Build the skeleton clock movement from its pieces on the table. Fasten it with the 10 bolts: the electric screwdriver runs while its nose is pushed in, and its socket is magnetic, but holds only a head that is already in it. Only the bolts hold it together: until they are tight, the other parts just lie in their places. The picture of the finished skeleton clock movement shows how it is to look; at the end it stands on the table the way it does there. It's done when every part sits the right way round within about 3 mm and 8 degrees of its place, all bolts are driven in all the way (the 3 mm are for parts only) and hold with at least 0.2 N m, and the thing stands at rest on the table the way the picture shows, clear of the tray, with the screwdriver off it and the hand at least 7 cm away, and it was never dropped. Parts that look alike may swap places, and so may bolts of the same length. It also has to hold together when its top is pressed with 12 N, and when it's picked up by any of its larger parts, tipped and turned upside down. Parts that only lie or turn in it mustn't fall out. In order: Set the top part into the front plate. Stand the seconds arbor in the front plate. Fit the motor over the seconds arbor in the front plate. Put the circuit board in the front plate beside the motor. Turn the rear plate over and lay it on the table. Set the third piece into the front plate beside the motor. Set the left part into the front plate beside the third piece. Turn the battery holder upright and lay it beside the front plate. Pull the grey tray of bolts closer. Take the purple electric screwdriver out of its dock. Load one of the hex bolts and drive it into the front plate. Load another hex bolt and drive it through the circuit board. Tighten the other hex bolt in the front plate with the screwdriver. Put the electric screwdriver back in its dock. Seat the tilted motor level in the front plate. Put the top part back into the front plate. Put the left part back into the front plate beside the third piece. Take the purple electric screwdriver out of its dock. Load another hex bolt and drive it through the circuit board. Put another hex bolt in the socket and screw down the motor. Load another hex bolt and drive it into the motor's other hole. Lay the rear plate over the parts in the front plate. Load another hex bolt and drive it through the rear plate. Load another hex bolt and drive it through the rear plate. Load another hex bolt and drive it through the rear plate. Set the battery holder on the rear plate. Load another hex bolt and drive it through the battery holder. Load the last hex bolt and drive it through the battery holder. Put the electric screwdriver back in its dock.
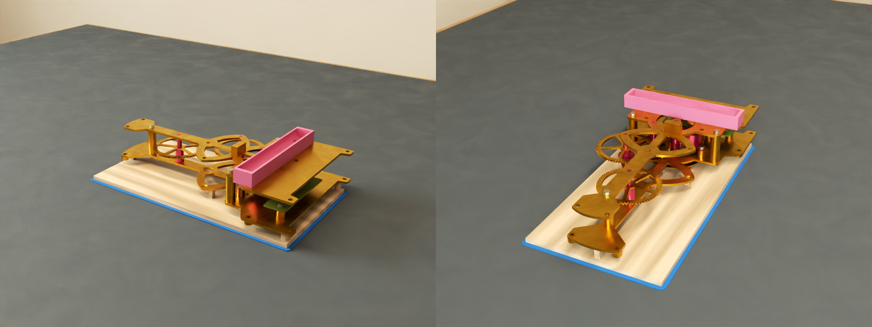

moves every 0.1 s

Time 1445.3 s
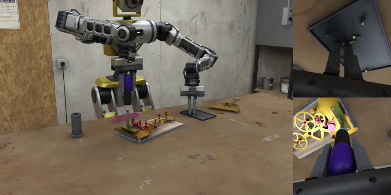C514 R482569533499600501412500452034e420504567 L553611595498596471600500493009e585556676

L500501499503500500500
L500501499510500499500
L500502499516500499500
L500502500516500499500
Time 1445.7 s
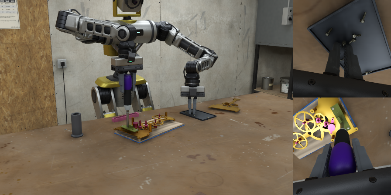C514 R482569533499600501412500452034e420504567 L553611594499599484600500493009e584555669

L500502500514501499500
R500504500 L500502500510500499500
L500502500506500499500
L500501500
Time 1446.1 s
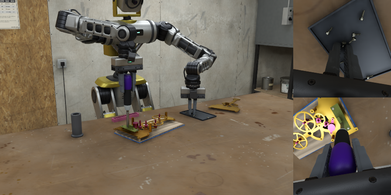C514 R482569533499600501412500452034e420504567 L553612595500600499600500493009e581554662

hold
L500501500500500500497
R500505499
L500501500500500500497
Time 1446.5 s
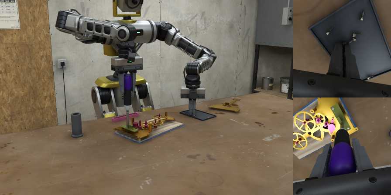C514 R482569533499600501412500452034e420504567 L553612595500600500600500493002e580554661

hold
R501504500
L500501500500500500508
hold
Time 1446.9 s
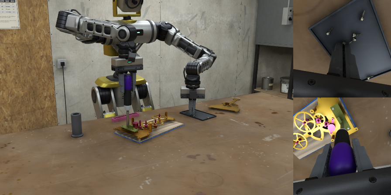C514 R482569533499600501412500452034e420504567 L553612595500600500600500493002e580554662

hold
hold
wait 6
R501502499
R501500500
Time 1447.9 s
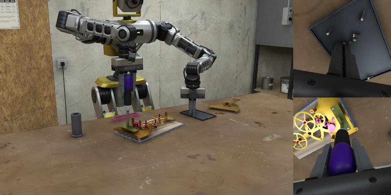C514 R482569533499600501412500452034e420504567 L553612595500600500600500493002e581554662

R501498500
R500497500
R501495500
R501493500
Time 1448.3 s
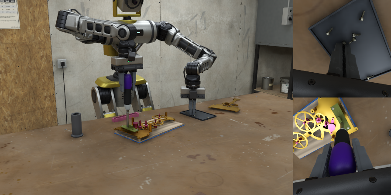C514 R482568533499600501412500452034e420504567 L553612595500600500600500493002e581554662

R502492500
R501493500
hold
hold
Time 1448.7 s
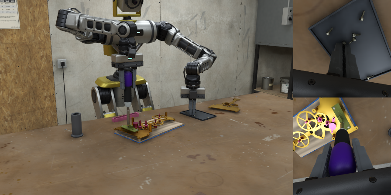C514 R482565533499600501412500452034e420503568 L553612595500600500600500493002e581554662

hold
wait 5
R500491500
R500480500
R500474500
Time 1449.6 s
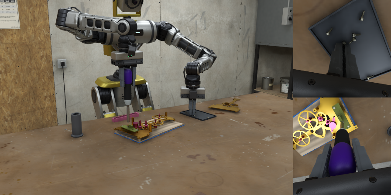C514 R482562533499600502412500452034e420501568 L553612595500600500600500493002e581554662

R500475500
R500480500
R500485500
R500491500
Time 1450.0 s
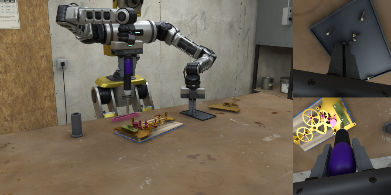C514 R482553533499600501412500452034e420498569 L553612595500600500600500493002e581554662

hold
hold
R500499500
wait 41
R502499502 L500499499500499501500
R508497508 L498489499500495504500
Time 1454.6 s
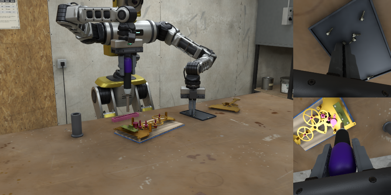C514 R482552534499600501412500452034e420498569 L553612595500600500600500493002e581554662

R516494516e508492502 L496479498500489508500
R522492523 L493481497500480514500
R526492526 L490489495500472520500
R528492527 L489493493500468523500e499513514
